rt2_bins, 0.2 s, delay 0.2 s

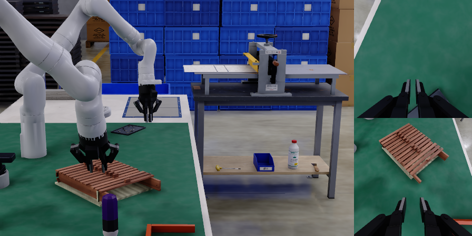R 389 -288 171, 0 50 -86, 100 0 0, 28. L 504 607 88, 5 -23 -97, -92 -38 4, 10. Camera 585 -1731 669, 2 97 -24, 100 -2 0

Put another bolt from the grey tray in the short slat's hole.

0 128 128 128 128 128 128 171 110 160 122 142 131 140 225
